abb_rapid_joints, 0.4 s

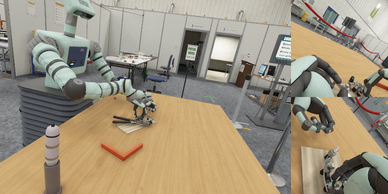R joints 64 36 -62 95 55 -83 86, 564 -60 38, 0 0 -100, 98 18 0, 16, tips 12 25 105, 20 54 106, 5 54 105. L joints 44 9 0 54 112 -70 13, 598 30 53, -25 -95 -18, -97 25 0, 5, tips 15 -27 91, 15 -52 92, 6 -36 62. Torso joints 206. Base. Camera 739 -945 449, -16 94 -30, 97 21 14
T_ROB_R: MoveAbsJ [63.9,36.1,-61.8,95.0,55.2,-83.5,85.9], vmax, fine, tool0;
T_ROB_R: g_MoveTo 15.8;
T_ROB_R: Set_thumb [12.3,25.4,104.6];
T_ROB_R: Set_index [20.4,53.6,105.6];
T_ROB_R: Set_middle [5.5,53.9,105.0];
T_ROB_L: MoveAbsJ [43.6,8.9,-0.4,53.7,112.3,-70.2,13.2], vmax, fine, tool0;
T_ROB_L: g_MoveTo 4.9;
T_ROB_L: Set_thumb [15.0,-26.7,90.7];
T_ROB_L: Set_index [14.8,-52.2,92.0];
T_ROB_L: Set_middle [5.6,-36.2,62.0];
Set_torso [205.7];
Set_base [0.0,0.0,0.0];

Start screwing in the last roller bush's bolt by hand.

T_ROB_R: MoveAbsJ [63.9,36.2,-61.7,95.1,55.3,-83.6,86.0], vmax, fine, tool0;
T_ROB_R: g_MoveTo 21.4;
T_ROB_R: Set_thumb [12.4,21.8,104.6];
T_ROB_R: Set_index [20.3,55.5,105.4];
T_ROB_R: Set_middle [5.5,55.6,105.1];
T_ROB_L: g_MoveTo 5.0;
T_ROB_L: Set_thumb [15.0,-26.6,90.7];
T_ROB_L: Set_index [14.7,-52.0,92.1];
T_ROB_L: Set_middle [5.5,-36.4,61.9];
Set_base [0.0,-0.1,0.0];
